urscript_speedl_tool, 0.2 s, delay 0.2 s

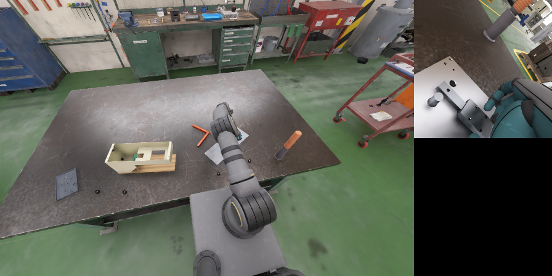R 174 719 530, 0 100 0, 70 0 -72, 22, tips 14 15 91, 14 63 92, 5 37 62. Base. Camera 1492, 0 81 59, 100 0 0

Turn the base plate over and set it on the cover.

speedl(in_tool([-0.001, -0.001, 0.009, 0.00, 0.00, 0.00]), a=5)
rq_move(184)
set_thumb([0.000, 0.000, 0.000])
set_index([0.000, 0.000, 0.000])
set_middle([0.000, 0.000, 0.000])
set_base([0.000, 0.000, 0.00])
